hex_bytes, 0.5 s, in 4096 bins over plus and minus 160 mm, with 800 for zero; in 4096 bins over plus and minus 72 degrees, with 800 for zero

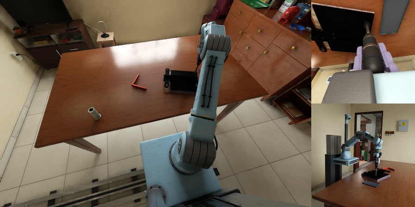R 323 549 753, 0 100 1, 97 0 24, 33. Base. Camera 749, 0 84 54, 100 0 0

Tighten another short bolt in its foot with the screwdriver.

7F97FE80C800800800FFF800800800
